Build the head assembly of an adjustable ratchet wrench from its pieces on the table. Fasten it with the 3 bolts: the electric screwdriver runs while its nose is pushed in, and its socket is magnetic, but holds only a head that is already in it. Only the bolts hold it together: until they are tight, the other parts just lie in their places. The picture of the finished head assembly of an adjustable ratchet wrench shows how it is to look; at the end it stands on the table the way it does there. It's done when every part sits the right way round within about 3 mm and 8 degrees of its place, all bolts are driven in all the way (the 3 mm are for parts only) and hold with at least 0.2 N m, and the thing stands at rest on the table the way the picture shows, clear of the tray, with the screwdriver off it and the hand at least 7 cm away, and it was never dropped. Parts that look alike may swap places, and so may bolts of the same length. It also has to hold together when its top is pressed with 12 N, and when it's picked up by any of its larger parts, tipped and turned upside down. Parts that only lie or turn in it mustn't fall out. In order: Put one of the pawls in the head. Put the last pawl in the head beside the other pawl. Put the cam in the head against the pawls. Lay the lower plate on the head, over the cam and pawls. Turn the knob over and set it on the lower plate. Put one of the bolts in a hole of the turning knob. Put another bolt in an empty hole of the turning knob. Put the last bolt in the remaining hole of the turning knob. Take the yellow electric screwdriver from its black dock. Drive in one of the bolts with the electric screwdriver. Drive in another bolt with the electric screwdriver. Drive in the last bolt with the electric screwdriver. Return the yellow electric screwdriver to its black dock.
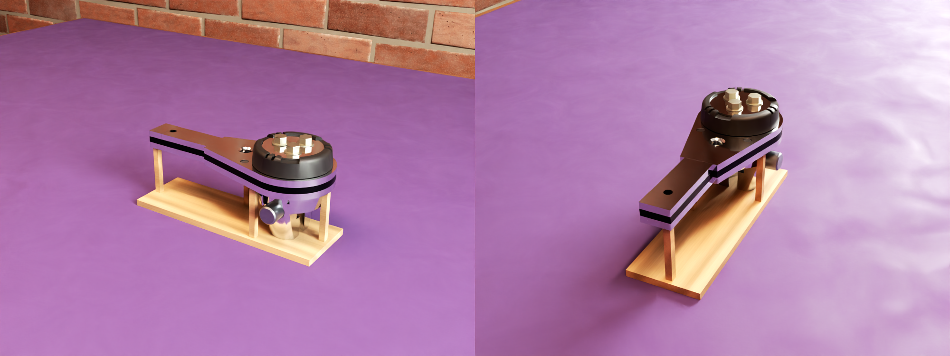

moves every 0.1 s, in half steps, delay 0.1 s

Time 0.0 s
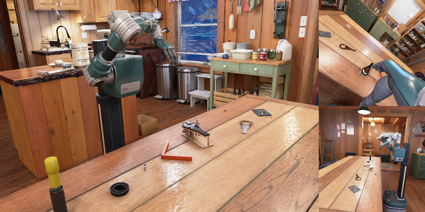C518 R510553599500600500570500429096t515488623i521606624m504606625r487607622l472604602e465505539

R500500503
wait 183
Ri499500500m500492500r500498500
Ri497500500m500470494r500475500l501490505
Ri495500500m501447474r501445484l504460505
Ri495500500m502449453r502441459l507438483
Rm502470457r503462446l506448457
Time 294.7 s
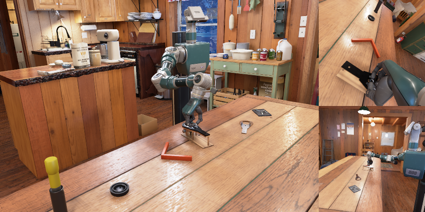C518 R539622545520598507415521453004t518533607i519559608m507545563r489543556l478542551e500581620

hold
Rt500505497
hold
hold
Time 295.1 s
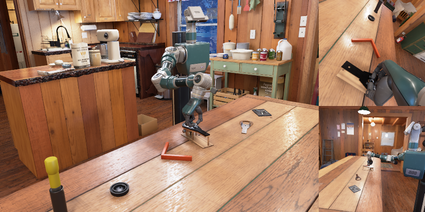C518 R539622545520598507415521453004t519532607i518558608m507545563r489543556l478542551e500581620

Ri501493496
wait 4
Rt499506497
hold
hold
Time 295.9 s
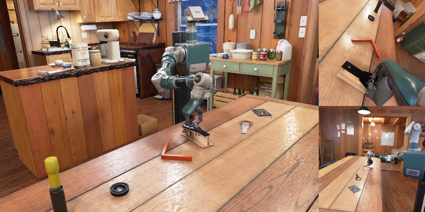C518 R539622545520598507415521453004t518532607i518558608m507545563r489543556l478542551e500581620

hold
hold
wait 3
Ri501493497
hold
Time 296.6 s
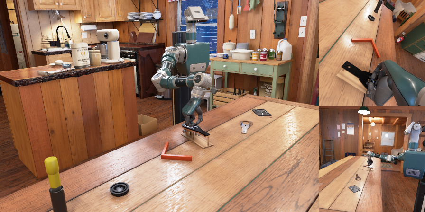C518 R539622545520598507415521453004t518532607i518558608m507545563r489543556l478542551e500581620

hold
hold
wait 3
Rt500506496
hold
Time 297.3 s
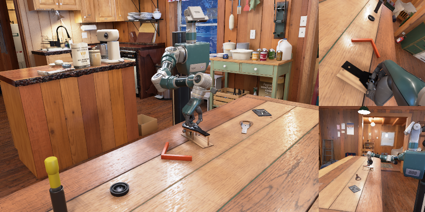C518 R539622545520598507415521453004t518532607i518558608m507545563r489543556l478542551e500581620

hold
hold
hold
hold
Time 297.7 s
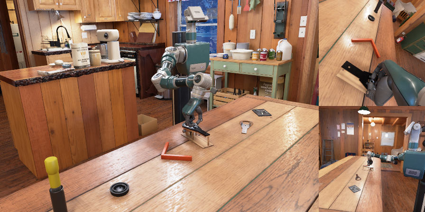C518 R539622545520598507415521453004t518532607i518558608m507545563r489543556l478542551e500581620

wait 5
R500502503
R501506504
R503508503
R503510500
R500508500
